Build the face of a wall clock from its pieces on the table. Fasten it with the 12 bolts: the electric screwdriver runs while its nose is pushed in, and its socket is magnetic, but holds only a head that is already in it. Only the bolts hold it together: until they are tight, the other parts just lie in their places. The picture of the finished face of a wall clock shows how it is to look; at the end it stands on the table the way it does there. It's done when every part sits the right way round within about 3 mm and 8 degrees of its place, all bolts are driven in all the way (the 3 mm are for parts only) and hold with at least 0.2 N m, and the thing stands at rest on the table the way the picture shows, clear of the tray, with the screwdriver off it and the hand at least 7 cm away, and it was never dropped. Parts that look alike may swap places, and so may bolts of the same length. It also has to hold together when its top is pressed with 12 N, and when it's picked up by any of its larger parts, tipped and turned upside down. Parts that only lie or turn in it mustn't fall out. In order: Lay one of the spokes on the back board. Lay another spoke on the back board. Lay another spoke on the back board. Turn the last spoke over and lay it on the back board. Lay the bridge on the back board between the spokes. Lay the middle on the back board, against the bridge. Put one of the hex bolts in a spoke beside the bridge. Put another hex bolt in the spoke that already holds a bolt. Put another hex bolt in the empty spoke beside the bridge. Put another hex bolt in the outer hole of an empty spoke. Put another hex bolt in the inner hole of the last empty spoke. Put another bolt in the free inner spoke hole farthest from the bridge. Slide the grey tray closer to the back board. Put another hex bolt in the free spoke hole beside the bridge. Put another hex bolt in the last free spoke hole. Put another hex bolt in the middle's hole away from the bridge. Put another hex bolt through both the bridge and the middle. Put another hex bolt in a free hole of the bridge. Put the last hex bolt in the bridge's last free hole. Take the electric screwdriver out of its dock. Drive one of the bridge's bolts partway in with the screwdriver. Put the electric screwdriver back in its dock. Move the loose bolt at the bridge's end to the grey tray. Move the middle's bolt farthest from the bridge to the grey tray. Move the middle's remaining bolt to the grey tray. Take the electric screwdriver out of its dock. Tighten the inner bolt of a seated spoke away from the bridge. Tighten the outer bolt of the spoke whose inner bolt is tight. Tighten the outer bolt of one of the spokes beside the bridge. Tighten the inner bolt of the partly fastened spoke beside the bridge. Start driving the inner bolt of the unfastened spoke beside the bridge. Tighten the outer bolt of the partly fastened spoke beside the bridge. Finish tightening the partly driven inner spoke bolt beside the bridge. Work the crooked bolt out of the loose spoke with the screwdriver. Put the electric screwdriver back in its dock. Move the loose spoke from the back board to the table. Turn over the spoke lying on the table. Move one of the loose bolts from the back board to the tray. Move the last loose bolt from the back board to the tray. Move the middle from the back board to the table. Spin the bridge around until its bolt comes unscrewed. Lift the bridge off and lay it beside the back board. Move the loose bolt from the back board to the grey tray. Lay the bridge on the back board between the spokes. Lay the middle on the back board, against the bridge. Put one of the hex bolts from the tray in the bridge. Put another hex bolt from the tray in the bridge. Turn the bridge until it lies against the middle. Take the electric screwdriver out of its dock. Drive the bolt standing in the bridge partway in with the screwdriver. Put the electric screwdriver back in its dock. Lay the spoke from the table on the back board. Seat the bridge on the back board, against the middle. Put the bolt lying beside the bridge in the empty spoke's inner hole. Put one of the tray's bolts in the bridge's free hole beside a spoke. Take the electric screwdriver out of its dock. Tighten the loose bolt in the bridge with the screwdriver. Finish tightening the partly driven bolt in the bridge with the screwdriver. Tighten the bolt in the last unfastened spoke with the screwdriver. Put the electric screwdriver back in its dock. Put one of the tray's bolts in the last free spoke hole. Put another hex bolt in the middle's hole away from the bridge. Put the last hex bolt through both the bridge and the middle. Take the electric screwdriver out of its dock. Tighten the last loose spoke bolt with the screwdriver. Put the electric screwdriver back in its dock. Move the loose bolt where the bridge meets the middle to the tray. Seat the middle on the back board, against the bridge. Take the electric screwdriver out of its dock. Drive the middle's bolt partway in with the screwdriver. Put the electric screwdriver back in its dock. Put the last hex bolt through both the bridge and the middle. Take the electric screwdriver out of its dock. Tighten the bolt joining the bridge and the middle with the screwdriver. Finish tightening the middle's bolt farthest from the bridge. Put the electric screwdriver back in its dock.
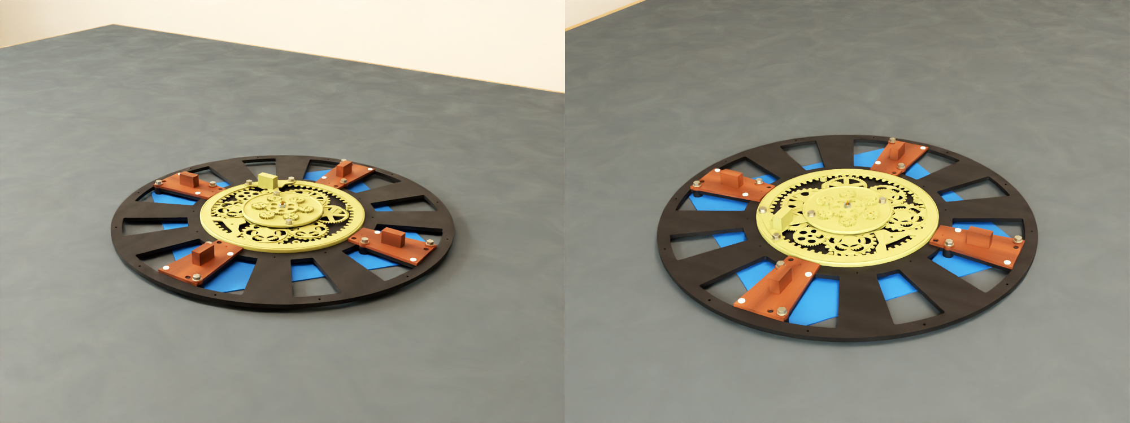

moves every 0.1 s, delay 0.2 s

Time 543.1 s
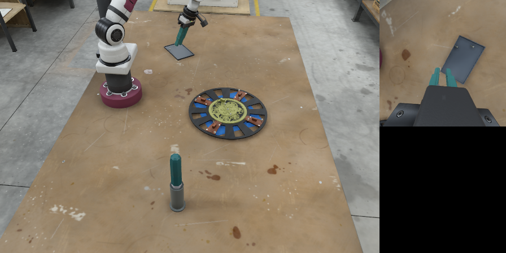C543 R489680585464593503558520579016

R480510524508464494497
R482512523507467495500
R486515519506472496500
R491515513504481497497
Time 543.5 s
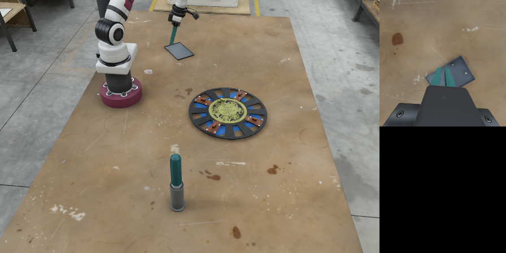C543 R480683596473596497510506599010

R496514507503491499500
R499510502
R500504500501500500496
R500501500
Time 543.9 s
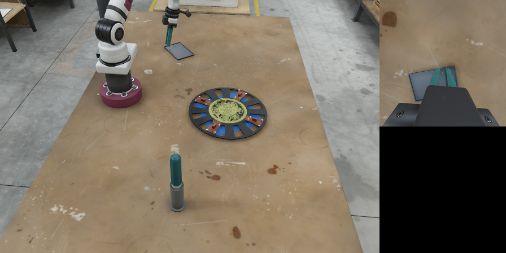C543 R474690603480598495473500596014

hold
hold
hold
hold
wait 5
